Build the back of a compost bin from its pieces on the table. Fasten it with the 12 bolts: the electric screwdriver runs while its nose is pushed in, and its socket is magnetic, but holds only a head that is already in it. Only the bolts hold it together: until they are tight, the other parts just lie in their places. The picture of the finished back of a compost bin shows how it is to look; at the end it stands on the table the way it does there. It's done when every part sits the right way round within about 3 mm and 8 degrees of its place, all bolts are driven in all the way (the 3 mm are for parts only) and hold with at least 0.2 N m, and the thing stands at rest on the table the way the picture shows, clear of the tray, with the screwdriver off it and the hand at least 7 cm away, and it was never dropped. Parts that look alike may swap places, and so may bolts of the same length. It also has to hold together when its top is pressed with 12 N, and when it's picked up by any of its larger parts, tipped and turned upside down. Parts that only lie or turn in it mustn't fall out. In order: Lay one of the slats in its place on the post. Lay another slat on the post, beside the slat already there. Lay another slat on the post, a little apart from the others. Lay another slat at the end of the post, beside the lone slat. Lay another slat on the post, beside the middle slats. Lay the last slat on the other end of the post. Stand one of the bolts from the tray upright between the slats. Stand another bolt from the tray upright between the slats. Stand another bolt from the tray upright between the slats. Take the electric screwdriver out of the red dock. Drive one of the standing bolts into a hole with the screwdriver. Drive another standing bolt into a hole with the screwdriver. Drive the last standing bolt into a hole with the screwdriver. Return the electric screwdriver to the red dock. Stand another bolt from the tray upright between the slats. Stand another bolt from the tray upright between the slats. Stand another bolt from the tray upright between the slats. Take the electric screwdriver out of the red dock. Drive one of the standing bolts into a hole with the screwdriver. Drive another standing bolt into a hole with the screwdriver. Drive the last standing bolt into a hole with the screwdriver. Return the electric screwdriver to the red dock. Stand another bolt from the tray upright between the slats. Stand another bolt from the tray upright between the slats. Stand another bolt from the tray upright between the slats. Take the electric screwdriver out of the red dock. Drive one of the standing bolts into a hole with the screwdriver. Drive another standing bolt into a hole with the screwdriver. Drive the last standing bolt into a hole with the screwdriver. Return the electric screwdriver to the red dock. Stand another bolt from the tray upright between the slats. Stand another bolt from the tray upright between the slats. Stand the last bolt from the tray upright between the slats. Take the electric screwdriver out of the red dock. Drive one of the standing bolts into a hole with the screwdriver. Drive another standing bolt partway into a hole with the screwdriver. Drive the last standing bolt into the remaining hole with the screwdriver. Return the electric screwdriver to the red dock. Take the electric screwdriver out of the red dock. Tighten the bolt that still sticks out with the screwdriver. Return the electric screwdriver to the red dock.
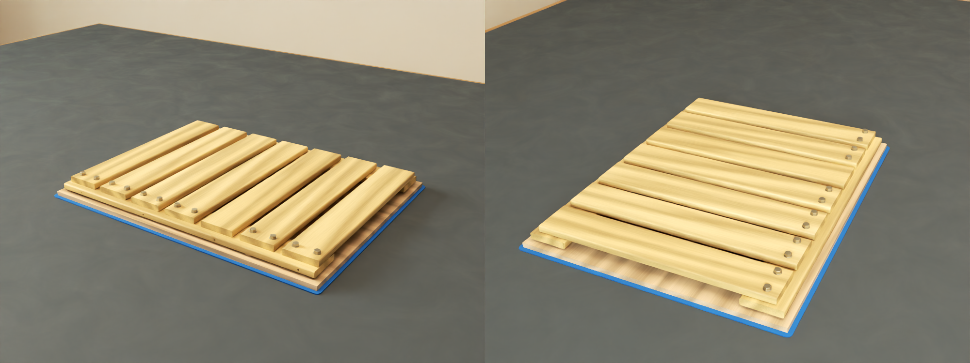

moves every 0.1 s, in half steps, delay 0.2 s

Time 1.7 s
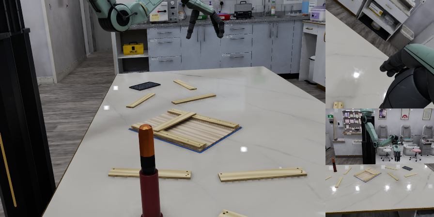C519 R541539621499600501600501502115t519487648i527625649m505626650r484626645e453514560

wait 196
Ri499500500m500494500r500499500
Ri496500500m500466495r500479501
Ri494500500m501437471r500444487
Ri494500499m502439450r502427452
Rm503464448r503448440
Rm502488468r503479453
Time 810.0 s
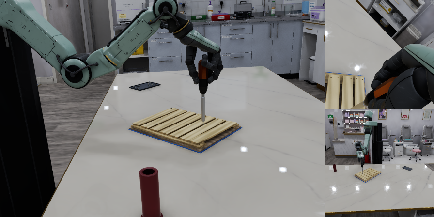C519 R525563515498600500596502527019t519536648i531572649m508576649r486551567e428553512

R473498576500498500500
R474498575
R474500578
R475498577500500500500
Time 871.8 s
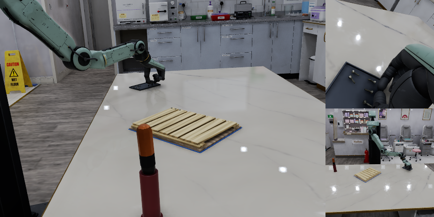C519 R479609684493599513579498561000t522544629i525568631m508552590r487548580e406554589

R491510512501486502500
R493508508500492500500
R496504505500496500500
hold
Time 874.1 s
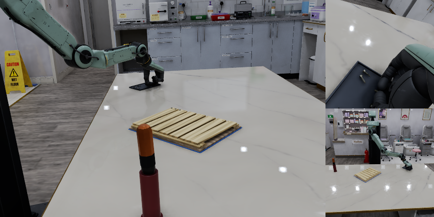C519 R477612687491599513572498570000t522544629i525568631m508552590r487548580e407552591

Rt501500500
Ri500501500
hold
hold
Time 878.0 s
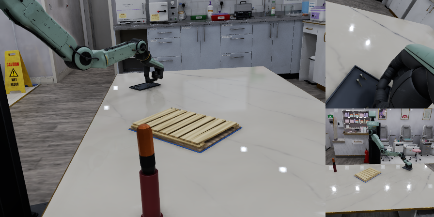C519 R477605686491599513572497569000t522548628i525564630m508553580r487550571e406555589

R523486412496522498500
R526486402496524498500
R524486399496524498500
R524488399494524499500
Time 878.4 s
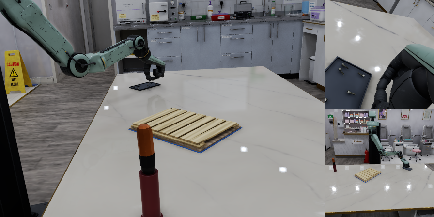C519 R481601670495599512581497558000t522548628i525564630m508553580r487550571e402562580

R522490400494524499500
R522492403494524499500
R522496403494526499500
R523498402494526499500
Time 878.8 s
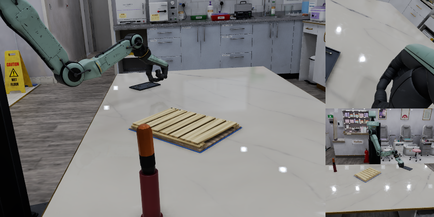C519 R486599648498599511591497542000t522548628i525564630m508553580r487550571e399568570

R525498401494524499500
R527500399494524499500
R524502399493526500500
R524502399493526500500
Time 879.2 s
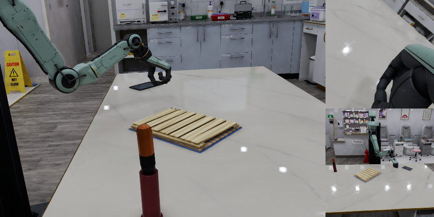C519 R491598626501600508597497524000t522548628i525564630m508553580r487550571e396571562

R524500396494524499500
R524500396494524499500
R525498401493526500500
R526500402493526500500
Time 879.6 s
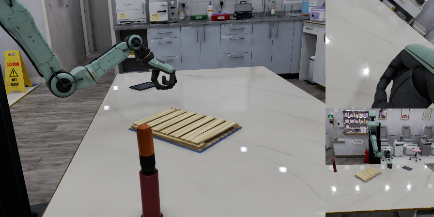C519 R497598603502600504600498505000t522548628i525564630m508553580r487550571e395573556

R525502401493524500500
R523502402494524499500
R524500399494526499500
R524500399494526502500
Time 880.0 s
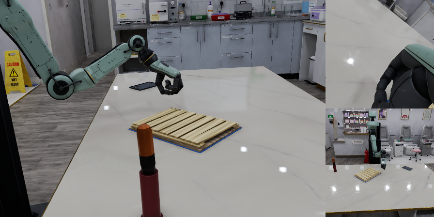C519 R502598581502600500599498486000t522548628i525564630m508553580r487550571e396573551

R525500401494524502500
R525500401494524502500
R525498401494524499500
R525498401494524499500
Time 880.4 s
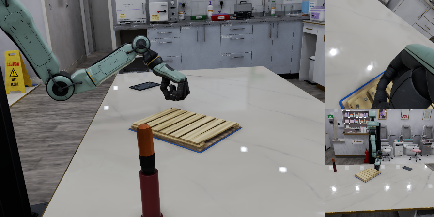C519 R508598559500600497595499468000t522548628i525564630m508553580r487550571e400572547

R523502402494526502500
R525504403494526502500
R527504404496524501500
R526506402496524501500
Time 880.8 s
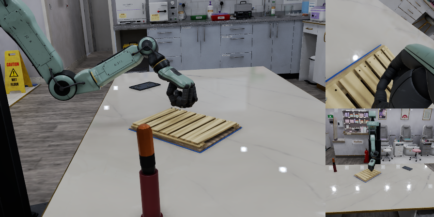C519 R513598536498600493586498450000t522548628i525564630m508553580r487550571e406570542

R526506402494524502500
R527506404494524502500
R527504409496524501500
R520504424496518501500
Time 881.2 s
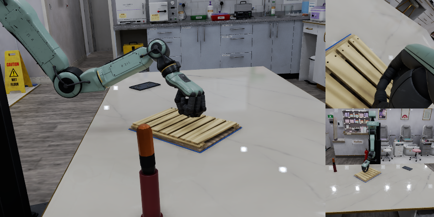C519 R519600514495599491576498435000t522548628i525564630m508553580r487550571e414565537

R513502448497512500500
R507500472497508500500
R501500492
hold
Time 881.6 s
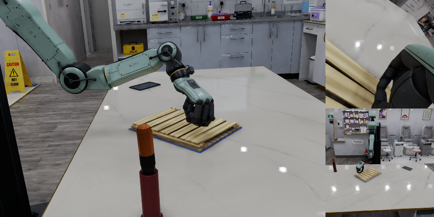C519 R523601499492599491567498425000t522548628i525564630m508553580r487550571e420561533

hold
hold
hold
hold
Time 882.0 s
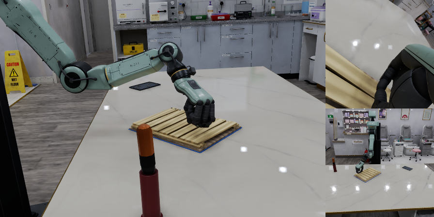C519 R523601498492599490566497425000t522548628i525564630m508553580r487550571e420561533

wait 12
R504502502
R510508510
R516514518
R521518521
R520518520
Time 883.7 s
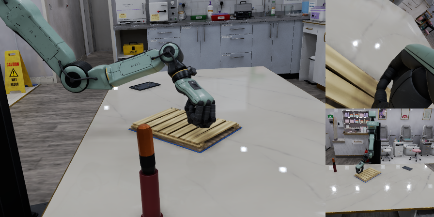C519 R524602500492599490566497425000t522548628i525564630m508553580r487550571e421560534

R513514510
R506510505
hold
R500502500
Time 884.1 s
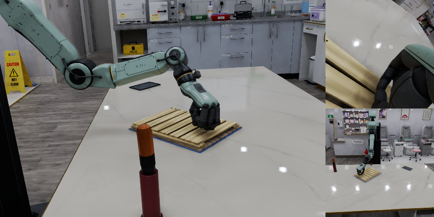C519 R528606503492599490566497425000t522548628i525564630m508553580r487550571e423559535

R500502500
hold
R500502500
hold
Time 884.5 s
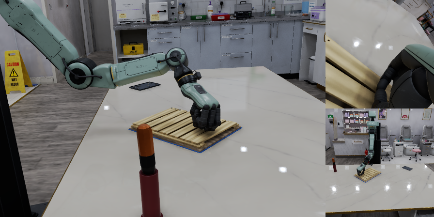C519 R528606503492599490566497425000t522548628i525564630m508553580r487550571e423559535

hold
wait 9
Ri500499500
hold
Rt500503499
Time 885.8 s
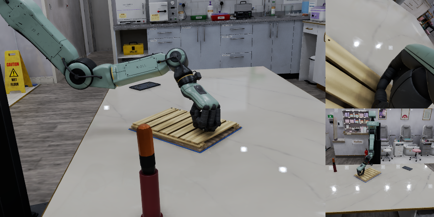C519 R528607503492599490566497425000t522548628i525564630m508553580r487550571e423559535

Ri500498499
hold
hold
hold
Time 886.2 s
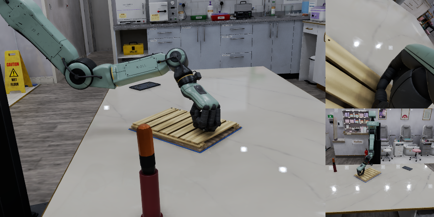C519 R528607503492599490566497425000t522549628i525564631m508553580r487550571e423559535

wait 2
Rt500501499i500499499
Rt500501500i500499500
Rt500499500i500501500
hold
Rt500498500i500502500
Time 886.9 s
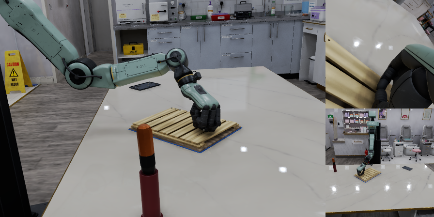C519 R528607503492599490566497425000t522549628i525564631m508553580r487550571e423559535

Rt500497500i499504500m500499504r500499504
Rm500500506r500499506
Rm500500506r500499506
Rm500501505r500499504
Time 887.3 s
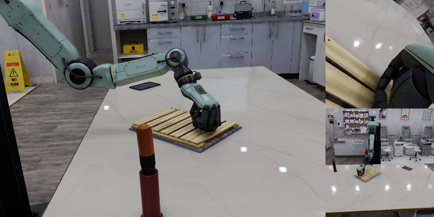C519 R528607503492599490566497425000t522546628i525567631m508552582r487550573e423559535

Rr500499503
R500498500m499500503
R499490498
R494484495
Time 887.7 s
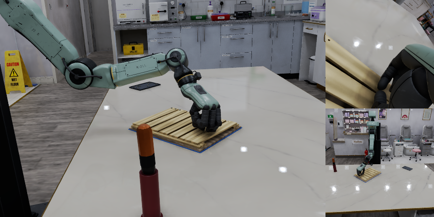C519 R528607503492599490566497425000t522545628i524569631m508553588r487548579e423559535

R483482485
R477484480
R480486480
R483490485
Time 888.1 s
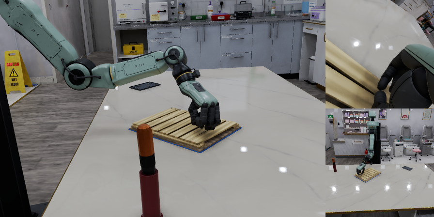C519 R526603501493599490566497425000t522545628i524569631m508552589r487548579e421560534

hold
hold
hold
hold
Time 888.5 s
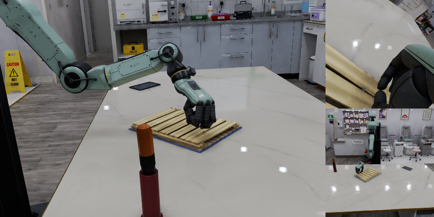C519 R523602499493599490566497425000t522545628i524569631m508552589r487548579e419561533

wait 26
R500498500
R501488502500498500500
R499478508
R492482529503494500500
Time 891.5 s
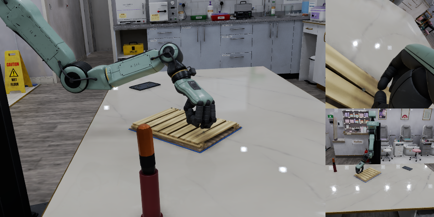C519 R523601499492599490566497425000t522545628i524569631m508552589r487548579e420561533

R484490552503486500500
R479496574500480500500
R473500591502478499500
R473502596502478499500
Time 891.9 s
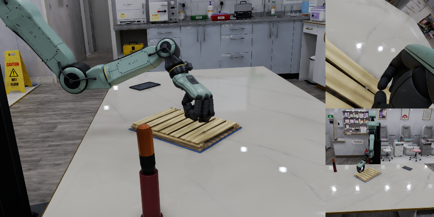C519 R521598507494599490572498431000t522545628i524569631m508552589r487548579e415564536

R474502598502476499500
R474504598503476500500
R474506598503476500500
R475504599503476500500
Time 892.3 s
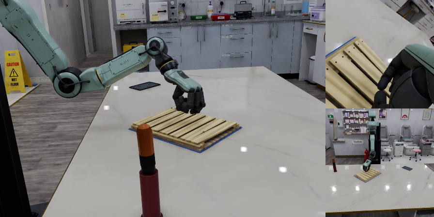C519 R515598529497599490583497445000t522545628i524569631m508552589r487548579e407569543

R474502598504476499500
R473502596504476499500
R474502598503476500500
R475502597503476500500
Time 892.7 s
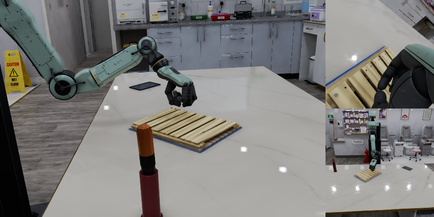C519 R509598551499600491592497461000t522545628i524569631m508552589r487548579e400572548

R477500598504476502500
R477498598504476502500
R475498599504476499500
R475500599504476499500
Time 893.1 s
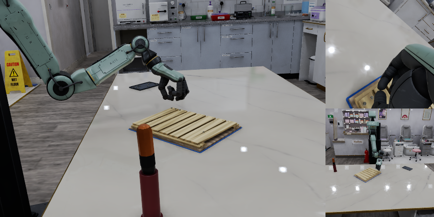C519 R504599573501600492598498479000t522545628i524569631m508552589r487548579e397573553

R477502598503476500500
R475502599503476500500
R472500599504476502500
R471498597504476502500
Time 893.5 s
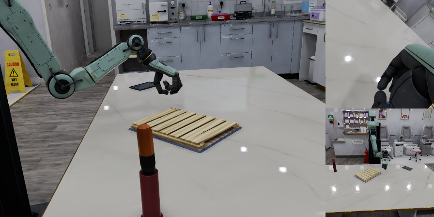C519 R498599595502600494600497497000t522545628i524569631m508552589r487548579e395572558

R473498596504476499500
R473500596504476499500
R473502596504476502500
R474502595504476502500
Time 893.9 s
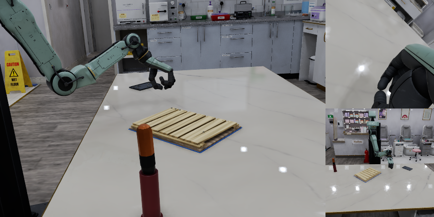C519 R492598618503600496599497516000t522545628i524569631m508552589r487548579e395571564

R476506594503476500500
R476510594503476500500
R477512595504476502500
R477514595504476502500
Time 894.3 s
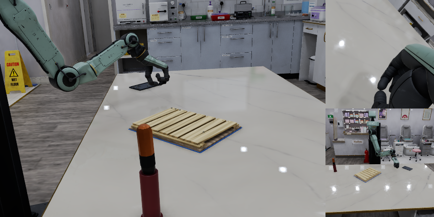C519 R486600639503600498594498534000t522545628i524569631m508552589r487548579e397568571

R477516595506476501500
R477516595504476499500
R476516591503476500500
R477518583504480502500
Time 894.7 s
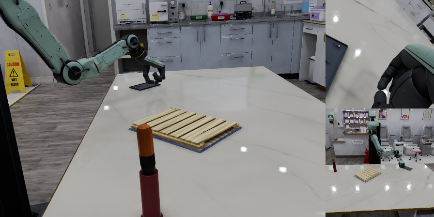C519 R480603660502600500586499551000t522545628i524569631m508552589r487548579e399563580

R483518571504484502500
R490516546503488500500
R496514521
R499510506502498499500
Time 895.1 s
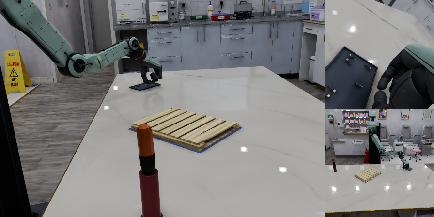C519 R476607678500600501578499563000t522545628i524569631m508552589r487548579e401558588

hold
hold
hold
hold
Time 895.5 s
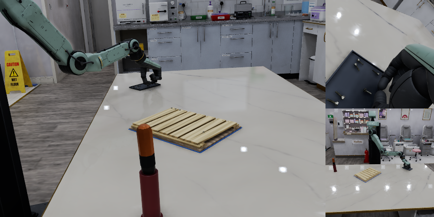C519 R476609679501600502577498564000t522545628i524569631m508552589r487548579e401558588

hold
hold
hold
hold
hold
hold
hold
hold
hold
R500500500
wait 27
R497502502500494500500
R492506509500486500500
R488508511503482500500
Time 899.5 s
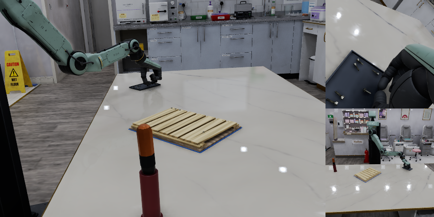C519 R475609680501600502576498566000t522545628i524569631m508552589r487548579e401558588

R487508510503480500500
R489508506500484500500
R491508504500490500500
R495506504500494500500
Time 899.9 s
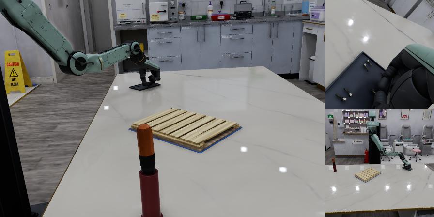C519 R473611682501600503566498575000t522545628i524569631m508552589r487548579e402558588

R497504502
hold
hold
hold
hold
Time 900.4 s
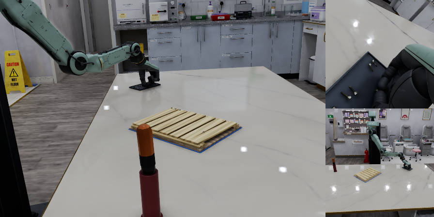C519 R472612682501600503564498577000t522545628i524569631m508552589r487548579e402558588

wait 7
R499502498
R499504498
R500506500
hold
hold
Rt501499501i500500501
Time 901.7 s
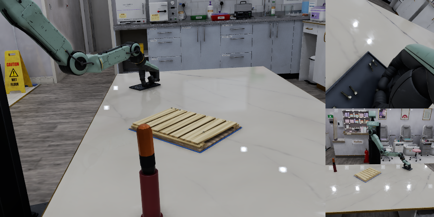C519 R472612682501600503564497577000t522545628i525568630m507552589r487548579e402558588

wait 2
R499504498
hold
Rt500502500i500497500
Rt499504500i500495500
Rt500504500
Rt500504500
R499502498t500500499i500499500
R499500498t500501499i500498499m500500497r500500497
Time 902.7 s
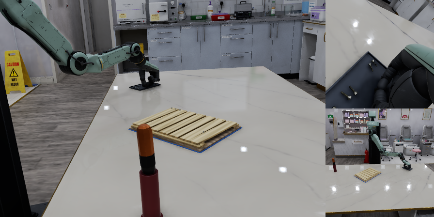C519 R472612682501600503564497577000t522548629i525564630m507552589r487548579e402558588

R499496498m501500496r500500496
R500490500t501502499i501497499
R500488500m500500496r500500496
R500490500m500500496
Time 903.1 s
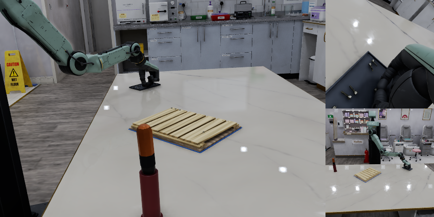C519 R472611682500600503564498577000t522548628i525564630m508552586r487548576e402558588

R500494500i500498499m500500496r500501497
hold
Rm500501498r500501498
Rr500501499
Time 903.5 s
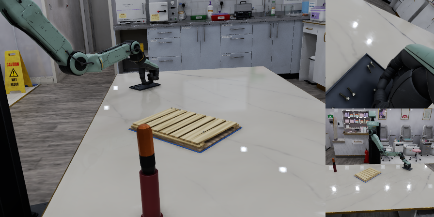C519 R472610682501600503564498577000t523548628i525563630m508552582r487549573e402558588

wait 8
Rt500502499
hold
hold
hold
hold
R502494499
R500484497
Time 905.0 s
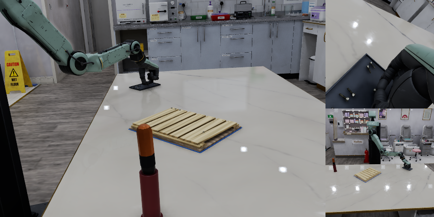C519 R472610682501600503564498577000t522548628i525563630m508553580r487550571e402558588

R503474490501502502500
R510474470502508503500
R516478445502514503500
R523484422504520505500
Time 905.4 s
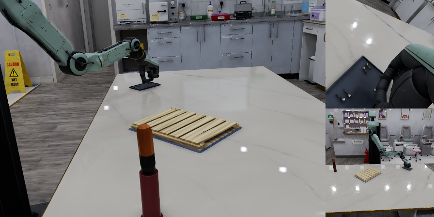C519 R473605679500600504566497575000t522548628i525563630m508553580r487550571e402559586

R527486409505524504500
R529488403505526504500
R529488403505526506500
R530488404505526506500
